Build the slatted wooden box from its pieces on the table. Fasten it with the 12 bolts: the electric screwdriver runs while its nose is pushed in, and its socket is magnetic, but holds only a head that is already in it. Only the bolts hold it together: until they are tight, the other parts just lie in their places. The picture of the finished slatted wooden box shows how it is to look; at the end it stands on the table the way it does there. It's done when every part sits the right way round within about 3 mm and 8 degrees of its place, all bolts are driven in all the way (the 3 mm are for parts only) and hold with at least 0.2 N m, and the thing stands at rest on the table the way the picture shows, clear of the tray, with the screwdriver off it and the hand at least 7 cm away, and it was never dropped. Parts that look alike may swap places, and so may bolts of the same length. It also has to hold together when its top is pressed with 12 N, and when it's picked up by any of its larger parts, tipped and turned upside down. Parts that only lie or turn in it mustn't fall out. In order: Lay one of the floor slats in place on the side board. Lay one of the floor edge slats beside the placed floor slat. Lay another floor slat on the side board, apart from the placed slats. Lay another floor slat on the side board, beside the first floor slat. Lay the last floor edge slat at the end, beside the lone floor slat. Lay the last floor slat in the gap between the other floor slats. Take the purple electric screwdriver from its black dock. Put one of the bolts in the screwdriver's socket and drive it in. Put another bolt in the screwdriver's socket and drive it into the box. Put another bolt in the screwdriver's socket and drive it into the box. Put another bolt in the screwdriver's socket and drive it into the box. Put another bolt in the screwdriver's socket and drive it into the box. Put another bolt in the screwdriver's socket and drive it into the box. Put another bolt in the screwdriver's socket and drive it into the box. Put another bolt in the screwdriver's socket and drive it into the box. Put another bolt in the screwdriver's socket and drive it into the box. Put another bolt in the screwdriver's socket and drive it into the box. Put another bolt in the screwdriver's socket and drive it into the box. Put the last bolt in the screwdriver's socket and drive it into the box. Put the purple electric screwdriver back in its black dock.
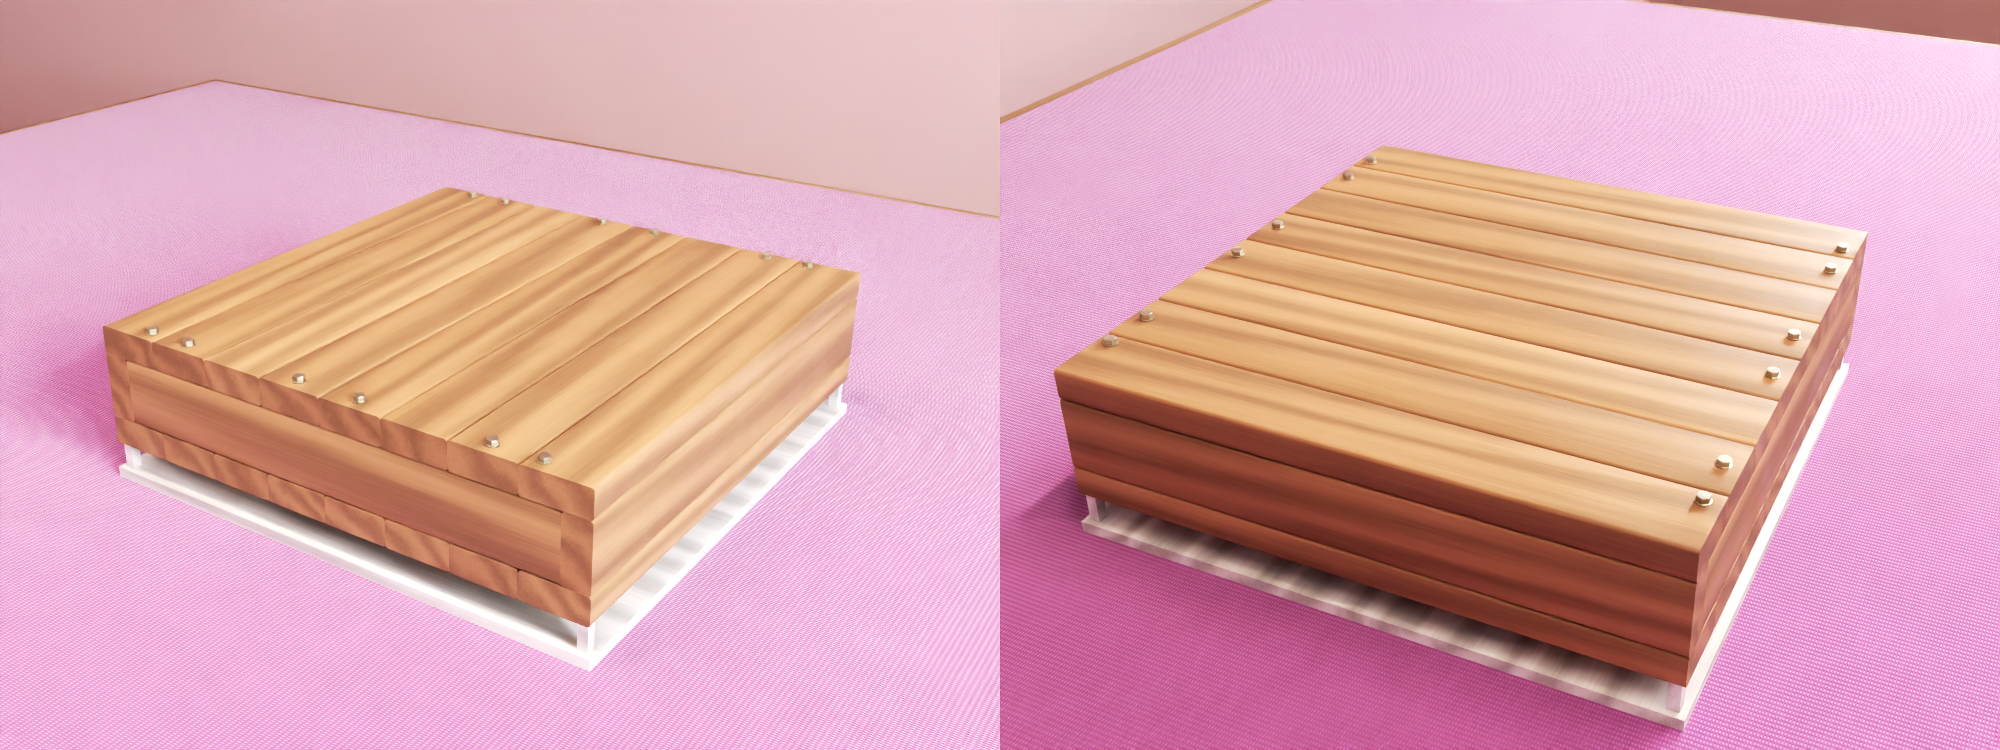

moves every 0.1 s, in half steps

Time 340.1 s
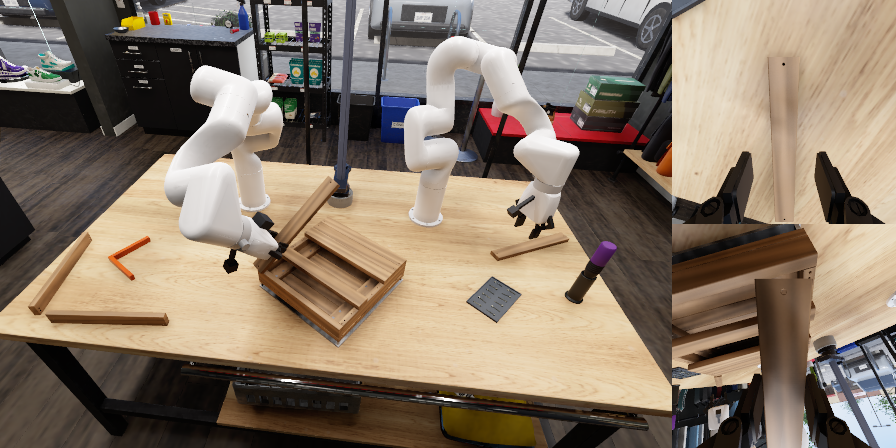C539 R465651417540571558435477572037e441581481 L657677467500600501466499594056e590562529

R537514466457438490500
R539514468459436490500
R533514468461436492500
R533512468463434492500
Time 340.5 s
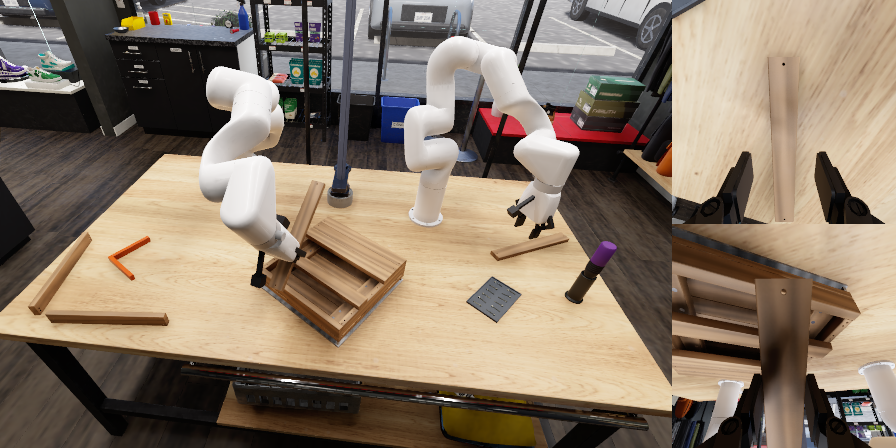C539 R473654409518586547406502533037e446582481 L657677467500600501466500594056e590562529

R537512468463432492500
R537512466463432492500
R535514466465434492500
R535512466467434491500
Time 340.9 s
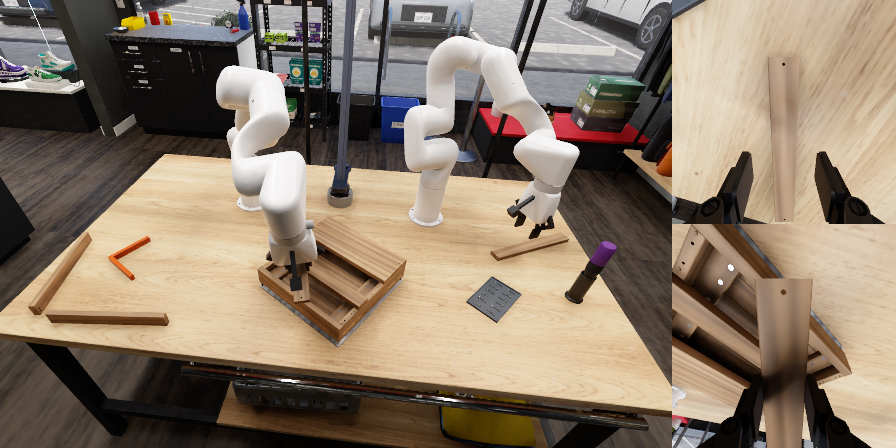C539 R480657403506595531401510489037e450581484 L657677467500600500466500594056e590562529

R537512466467432493500e518492522
R533512468469434495500
R533516472469436495500
R528524477473446495500
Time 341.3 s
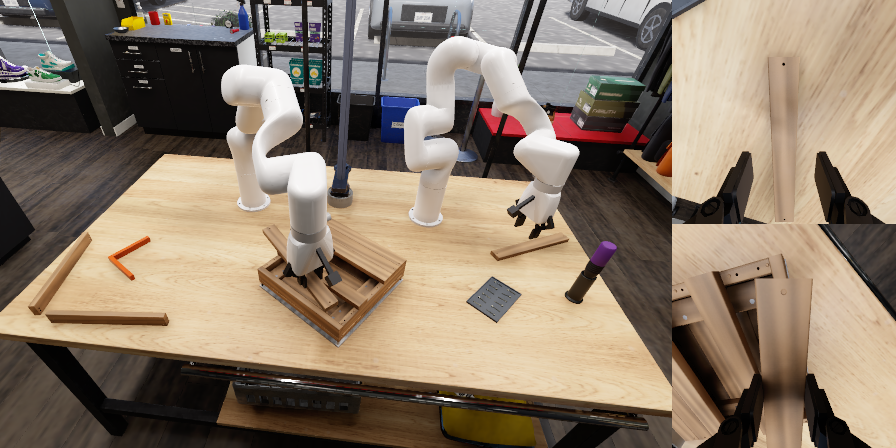C539 R488660395500600508422505437037e452579488 L657677467500600500466500594056e590562529

R524530481479458496500
R514536484488472497500
R507536489494486499500
R499530494
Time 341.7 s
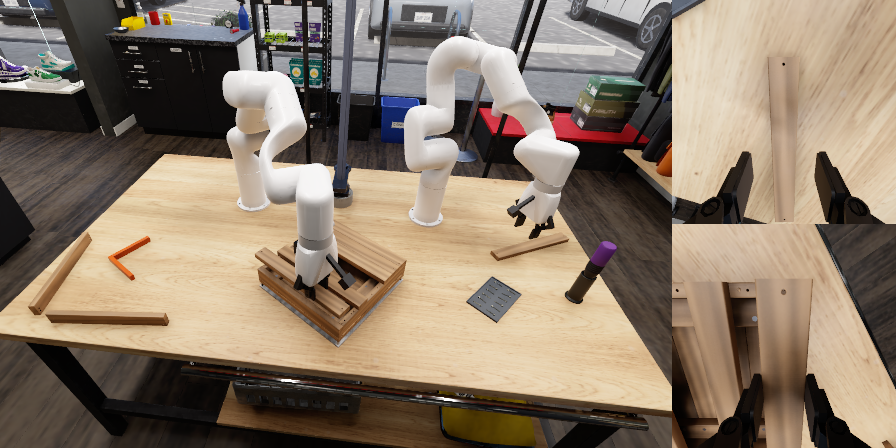C539 R491667392501600500435500424037e453579489 L657677467500600501466500594056e590562529

R500518500
R500508500500500500500
hold
hold
